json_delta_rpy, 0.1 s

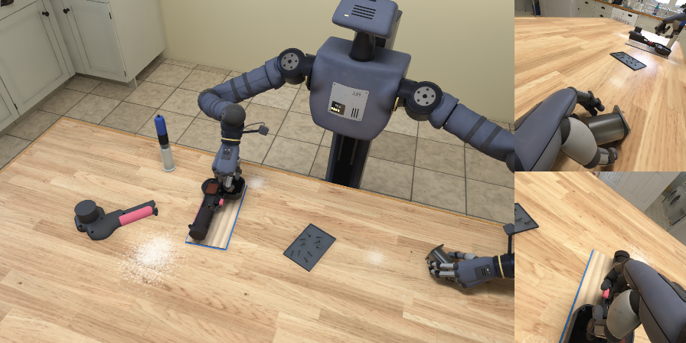R 509 -219 94, -5 10 -99, 99 14 -3, 14, tips 17 26 106, 17 68 108, 6 43 74, -10 41 66, -21 39 60. L 433 429 25, -42 -63 -66, -83 56 0, 63, tips 15 -8 124, 24 -86 126, 6 -86 125, -10 -40 66, -21 -39 59. Base. Camera 1253 250 1016, -63 -33 -70, -47 88 0

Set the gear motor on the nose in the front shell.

{}
